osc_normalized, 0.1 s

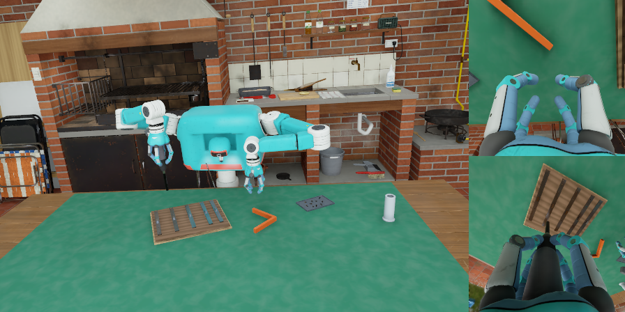R 520 -143 1061, 0 0 -100, -9 100 0, 22, tips 0 -16 123, 16 0 123, 0 19 122, -20 0 123. L 325 203 848, -2 1 -100, 73 -69 -2, 40, tips 0 27 123, 26 0 123, 0 -27 123, -27 0 123. Base. Camera 1800 425 1543, -92 -19 -33, -18 98 -7

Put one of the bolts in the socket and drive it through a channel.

[-0.017, -0.031, 0.002, 0.000, 0.002, -0.025, 0.88, 0.000, 0.000, 0.000, 0.000, 0.000, 0.000, 0.000, 0.000, 0.000, 0.000, 0.000, 0.000, 0.017, -0.016, 0.001, 0.003, -0.004, -0.024, 0.37, 0.000, 0.000, 0.000, 0.000, 0.000, 0.000, 0.000, 0.000, 0.000, 0.000, 0.000, 0.000, -0.003, -0.018, 0.073]
